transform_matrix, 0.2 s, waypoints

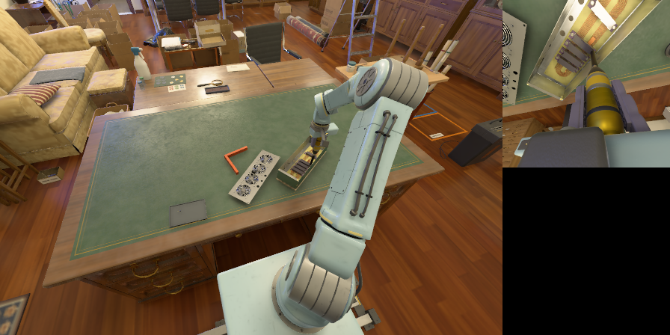R 540 -287 925, -2 0 -100, -8 -100 0, 32. Base. Camera 13 161 1523, 62 -20 -76, -30 -95 0
matrix: 0.997 -0.075 -0.018 0.540 -0.075 -0.997 0.002 -0.287 -0.018 -0.001 -1.000 0.925; gripper: 0.032
base: 0.000 0.000 0.000

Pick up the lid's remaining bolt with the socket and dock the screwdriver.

matrix: 0.997 -0.076 -0.019 0.540 -0.076 -0.997 0.003 -0.287 -0.019 -0.002 -1.000 0.920; gripper: 0.000
